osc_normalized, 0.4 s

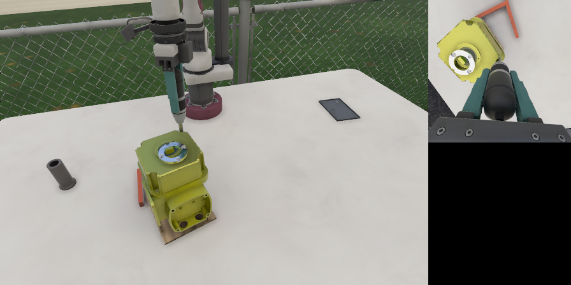R 377 -109 271, 6 -2 -100, -91 42 -6, 35. Camera 866 -125 561, -74 15 -65, 22 97 -4

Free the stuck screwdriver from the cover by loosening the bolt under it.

[-0.010, 0.004, -0.003, -0.014, -0.032, 0.001, 0.38]
